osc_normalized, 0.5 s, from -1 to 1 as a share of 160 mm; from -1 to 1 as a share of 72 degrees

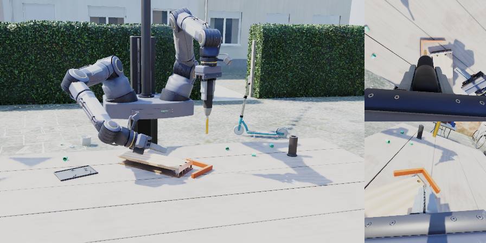R 599 -34 103, -1 93 -37, 92 15 35, 2. L 588 146 310, 0 1 -100, 53 -85 -1, 36. Base. Camera 1902 -309 538, -94 25 -23, 25 97 2

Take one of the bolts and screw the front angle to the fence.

[0.070, 0.318, 0.029, 0.155, 0.252, -0.080, 1.00, 0.123, -0.596, -0.044, 0.003, -0.003, 0.092, 0.64, 0.000, 0.000, 0.000]
